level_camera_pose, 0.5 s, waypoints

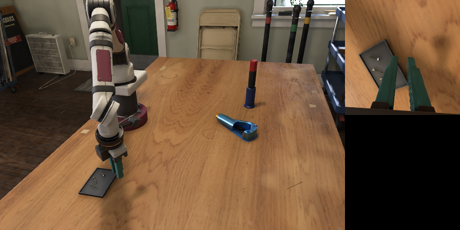R -187 529 615, -7 97 25, 66 24 -72, 15. Camera 581, -2 49 87, 100 5 0
R453632404493597525566524428015

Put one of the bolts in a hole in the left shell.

R448631407473592528516533407015
